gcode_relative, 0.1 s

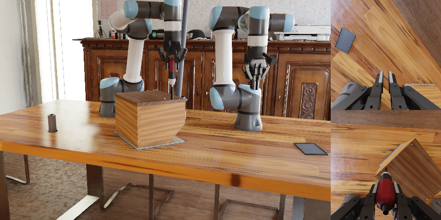R 460 120 358, 1 1 -100, 5 -100 0, 30. L 482 480 301, 0 0 -100, 75 -67 0, 10. Camera 1868 602 491, -92 -33 -22, -34 94 0

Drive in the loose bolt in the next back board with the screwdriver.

T1 G91 G1 X0.0 Y0.0 Z0.0 A0.0 B0.0 C0.0 S1.2
